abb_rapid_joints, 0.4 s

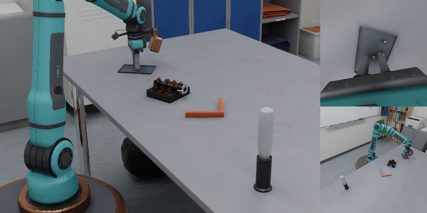R joints -1 6 113 0 62 48, 671 11 20, -1 0 -100, 73 68 0, 26. Base. Camera -1161 -1178 764, 79 47 -40, 49 -87 -3
MoveAbsJ [-1.1,5.8,112.6,-0.1,61.6,48.0], vmax, fine, tool0;
g_MoveTo 26.3;
Set_base [0.0,0.0,0.0];

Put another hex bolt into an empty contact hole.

MoveAbsJ [-0.9,5.3,111.0,-0.1,63.7,47.9], vmax, fine, tool0;
g_MoveTo 34.3;
